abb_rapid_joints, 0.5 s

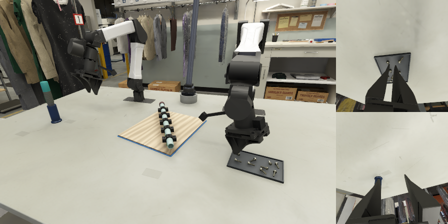R joints -23 -13 116 53 88 -4, 313 -402 127, 39 -13 -91, 31 95 0, 61. L joints 3 34 79 65 105 66, 467 282 37, 6 26 -96, -89 45 7, 13. Camera 971 268 381, -84 -35 -41, -37 93 -4
T_ROB_R: MoveAbsJ [-22.6,-13.3,115.8,53.0,88.0,-4.3], vmax, fine, tool0;
T_ROB_R: g_MoveTo 61.4;
T_ROB_L: MoveAbsJ [3.4,33.6,78.9,65.1,105.2,66.0], vmax, fine, tool0;
T_ROB_L: g_MoveTo 13.0;

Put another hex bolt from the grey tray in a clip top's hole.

T_ROB_L: MoveAbsJ [6.7,31.0,79.3,64.8,105.6,24.6], vmax, fine, tool0;
